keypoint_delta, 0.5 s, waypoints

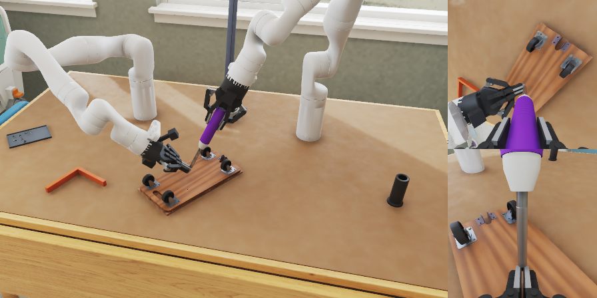R -126 805 1047, 76 65 9, 12 0 -99, 2. L -21 641 1064, -46 88 -7, 87 44 -23, 36. Camera 868, 0 57 82, 100 0 0

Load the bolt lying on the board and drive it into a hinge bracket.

R501500500498500518502500482 L501500500490494502506502498
